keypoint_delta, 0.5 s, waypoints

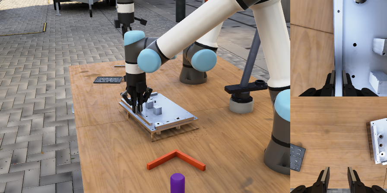R -96 378 1577, 0 100 0, 24 0 -97, 34. L -50 547 1227, 0 100 0, 90 0 45, 11. Camera 1393, -1 38 93, 100 4 0

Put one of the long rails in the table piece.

R501500500 L500508500491500496509500504
